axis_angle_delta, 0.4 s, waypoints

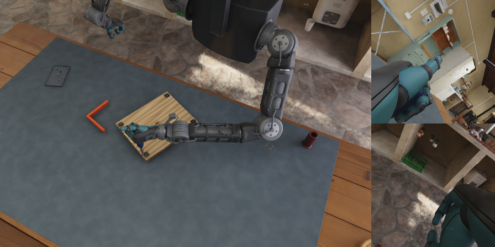R 150 -589 127, 0 0 -100, -100 -3 0, 3, tips 18 34 106, 19 60 108, 6 44 74, -10 40 66. L 582 -112 230, 0 -100 3, -100 0 -4, 0, tips 65 -96 79, 22 -34 68, 5 -34 70, -11 -31 68. Base. Camera 940 442 1172, -44 -32 -84, -58 81 0

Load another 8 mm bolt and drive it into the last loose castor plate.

right position: 0.0 0.0 0.0; gripper: 0.3; thumb: 0.0 0.0 0.0; index: 0.0 0.0 0.0; middle: 0.0 -0.1 -0.1; ring: 0.0 0.0 0.0
left position: -0.2 0.0 7.1; rotation: -0.98 -0.20 -0.09 0.6; thumb: 0.0 0.0 0.0; index: 0.0 -0.2 -0.5; middle: 0.0 -0.3 -0.5; ring: 0.0 -0.2 -0.4
base: 0.0 0.0 0.0
